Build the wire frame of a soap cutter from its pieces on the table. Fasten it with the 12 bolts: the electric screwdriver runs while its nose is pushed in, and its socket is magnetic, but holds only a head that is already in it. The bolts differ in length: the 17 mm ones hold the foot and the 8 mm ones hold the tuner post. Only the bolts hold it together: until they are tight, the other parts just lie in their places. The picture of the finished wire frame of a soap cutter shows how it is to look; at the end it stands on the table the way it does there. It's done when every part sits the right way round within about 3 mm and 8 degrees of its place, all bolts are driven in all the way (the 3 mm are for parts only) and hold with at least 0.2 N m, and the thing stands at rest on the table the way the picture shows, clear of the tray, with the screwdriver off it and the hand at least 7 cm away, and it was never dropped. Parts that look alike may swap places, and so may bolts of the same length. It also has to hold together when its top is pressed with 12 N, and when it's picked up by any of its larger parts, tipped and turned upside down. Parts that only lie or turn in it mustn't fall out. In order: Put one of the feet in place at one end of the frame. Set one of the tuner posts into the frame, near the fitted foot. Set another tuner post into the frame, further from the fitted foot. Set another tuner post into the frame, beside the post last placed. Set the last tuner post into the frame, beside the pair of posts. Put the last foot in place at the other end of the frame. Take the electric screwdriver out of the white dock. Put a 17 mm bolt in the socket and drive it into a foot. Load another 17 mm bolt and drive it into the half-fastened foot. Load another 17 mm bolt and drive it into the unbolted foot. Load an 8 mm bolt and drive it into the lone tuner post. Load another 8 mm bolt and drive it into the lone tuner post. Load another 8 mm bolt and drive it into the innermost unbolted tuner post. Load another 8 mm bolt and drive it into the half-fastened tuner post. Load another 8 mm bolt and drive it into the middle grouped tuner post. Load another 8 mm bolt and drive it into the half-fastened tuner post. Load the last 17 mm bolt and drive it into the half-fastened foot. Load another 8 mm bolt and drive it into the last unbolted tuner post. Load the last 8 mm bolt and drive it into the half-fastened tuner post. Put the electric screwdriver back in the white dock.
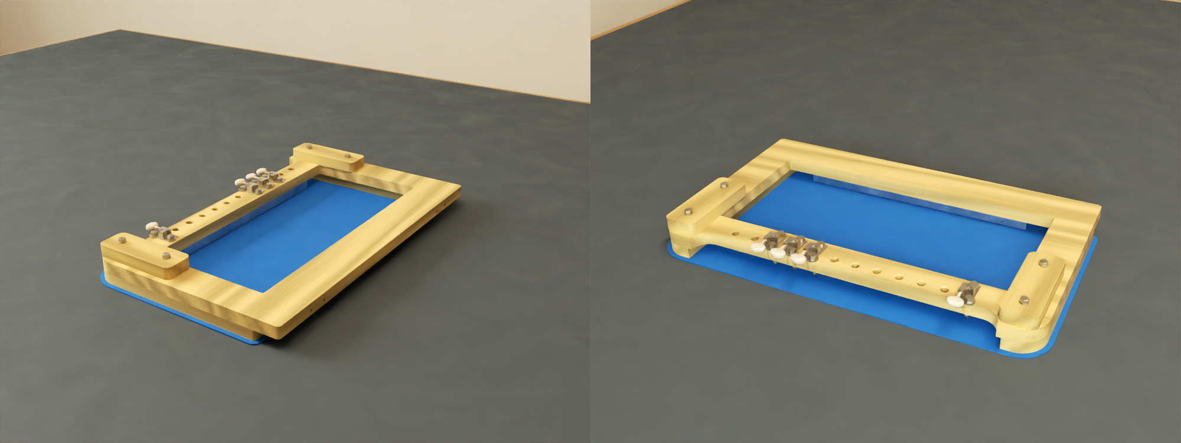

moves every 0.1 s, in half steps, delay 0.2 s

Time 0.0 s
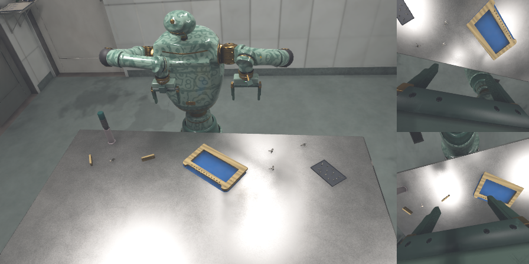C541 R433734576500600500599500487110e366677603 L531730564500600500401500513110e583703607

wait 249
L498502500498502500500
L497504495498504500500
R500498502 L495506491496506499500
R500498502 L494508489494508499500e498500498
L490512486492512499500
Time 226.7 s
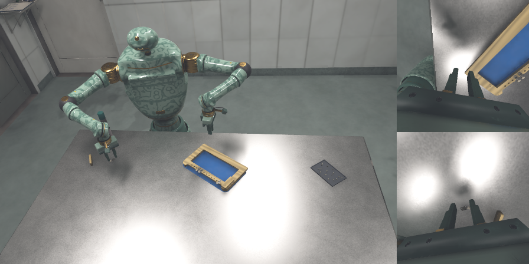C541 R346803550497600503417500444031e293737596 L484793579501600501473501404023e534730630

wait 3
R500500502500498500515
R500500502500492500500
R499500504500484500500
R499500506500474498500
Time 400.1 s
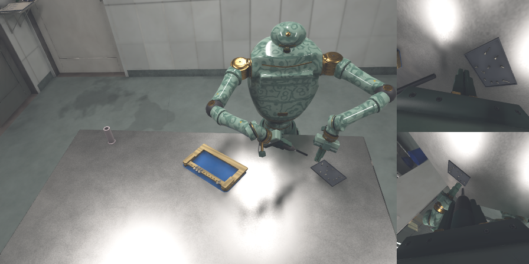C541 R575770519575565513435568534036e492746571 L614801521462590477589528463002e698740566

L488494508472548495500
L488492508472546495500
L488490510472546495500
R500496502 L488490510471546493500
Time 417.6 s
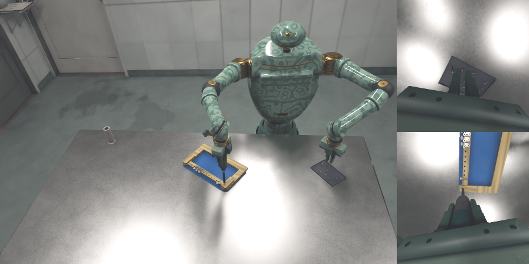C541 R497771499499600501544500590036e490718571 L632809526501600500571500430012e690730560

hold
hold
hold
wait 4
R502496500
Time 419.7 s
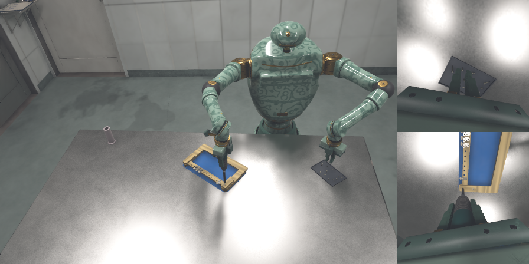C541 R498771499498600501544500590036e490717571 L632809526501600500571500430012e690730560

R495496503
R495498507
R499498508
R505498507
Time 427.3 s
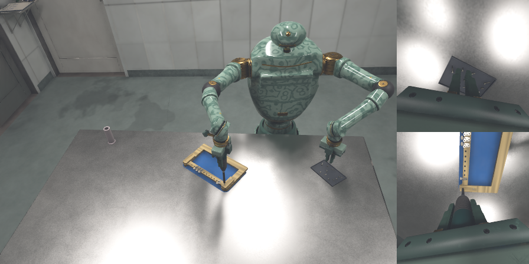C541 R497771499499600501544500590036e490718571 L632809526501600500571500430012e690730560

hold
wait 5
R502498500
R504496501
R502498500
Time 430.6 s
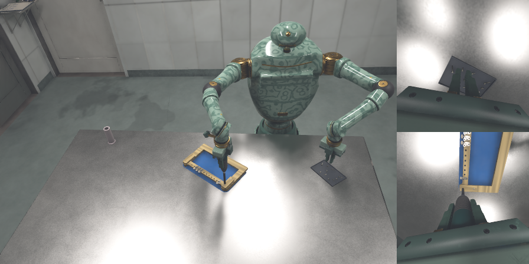C541 R498772498499600501544500590036e491718571 L632809526501600500571500430012e690730560

hold
hold
hold
hold
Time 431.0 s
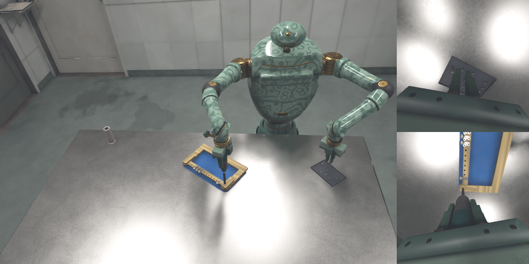C541 R498772499499600501544500590036e490718571 L632809526501600500571500430012e690730560

hold
R500498502
R499502504
R501504504
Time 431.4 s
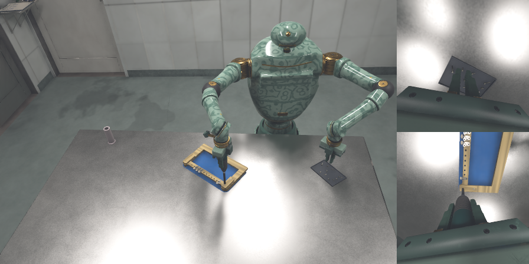C541 R498772499499600500544500590036e490718571 L632809526501600500571500430012e690730560

R500502502
R500500502
R504498503
R503498505
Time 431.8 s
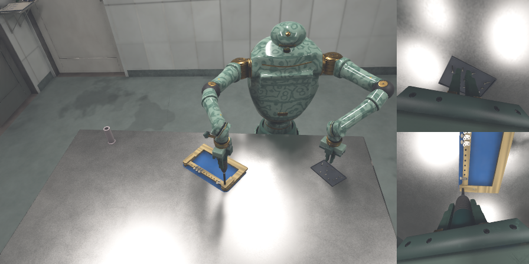C541 R498773499499600500544500590036e490719571 L632809526501600500571500430012e690730560

R501500506
hold
R497498506
R495498503
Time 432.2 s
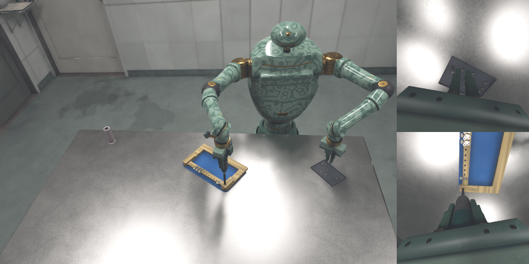C541 R498773499499600500544501590036e489719572 L632809526501600500571500430012e690730560

R496500501
R500500500
R502498500
R504498501502500502500
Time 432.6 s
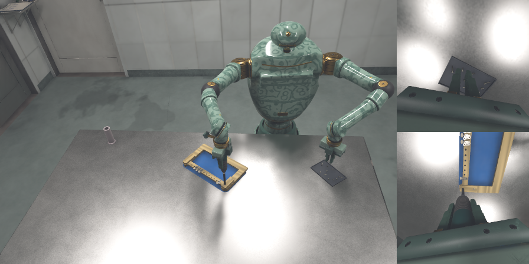C541 R498773499500600500544500590036e489719572 L632809526501600500571500430012e690730560

R502498502
R501498506
R499498506
hold
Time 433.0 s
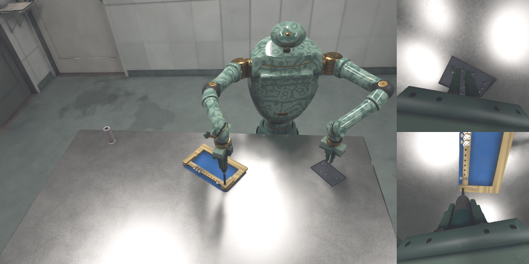C541 R498773499499600500544500590036e490719571 L632809526501600500571500430012e690730560

hold
R500498502
hold
hold
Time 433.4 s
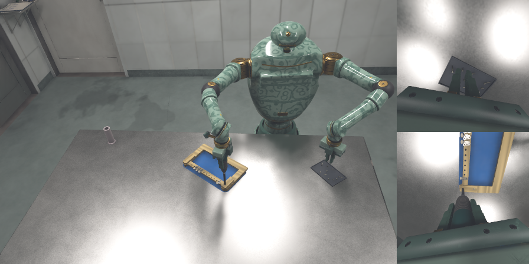C541 R498773499499600500544501590036e489719572 L632809526501600500571500430012e690730560

hold
R499498504
R499500504
R499506504
R499508504
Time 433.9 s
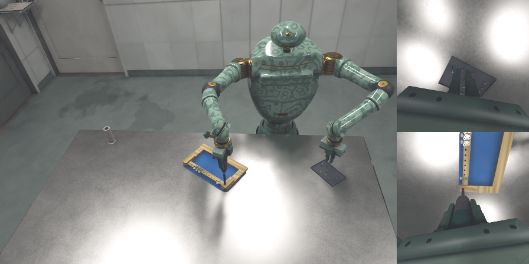C541 R498773499499600500544500590036e490719571 L632809526501600500571500430012e690730560

R500508502
R500510502
hold
R499510504
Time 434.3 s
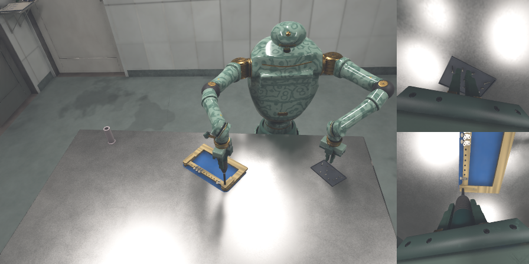C541 R498774499499600500544501590036e490719571 L632809526501600500571500430012e690730560

hold
R500510502
R498512502
hold
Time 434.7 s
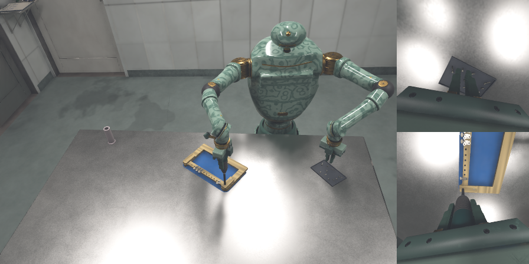C541 R498774499499600500544501590036e489720571 L632809526501600500571500430012e690730560

hold
R499512504
hold
hold
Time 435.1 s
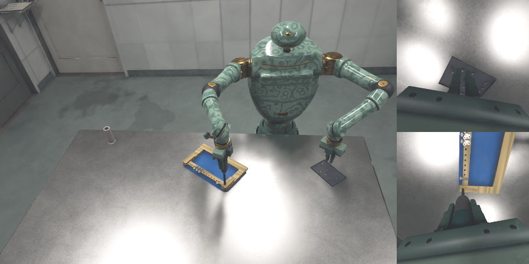C541 R498774499499600500544501590036e490720571 L632809526501600500571500430012e690730560

R498512502
hold
R500514502
hold
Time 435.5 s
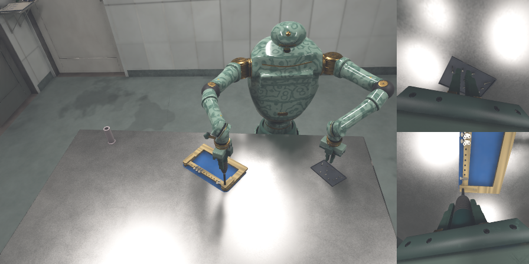C541 R498775499499600500544501590036e489720571 L632809526501600500571500430012e690730560

hold
hold
hold
hold
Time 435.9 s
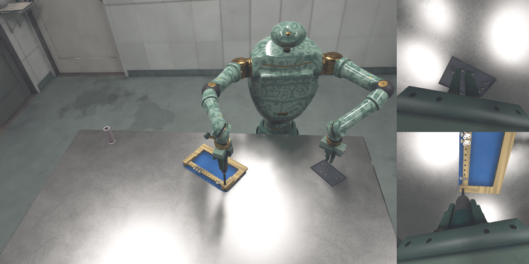C541 R498775499499600500544501590036e490720571 L632809526501600500571499430012e690730560

hold
hold
R497514504
hold
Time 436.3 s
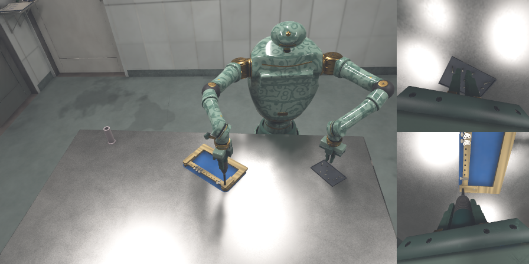C541 R498775499499600500544501590036e490720571 L632809526501600500571500430012e690730560

hold
hold
hold
hold
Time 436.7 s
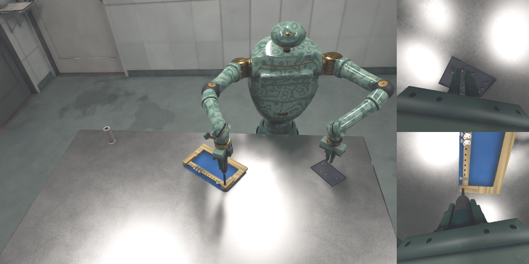C541 R498775499499600500544501590036e489720571 L632809526501600500571499430012e690730560

R500514502
hold
hold
hold
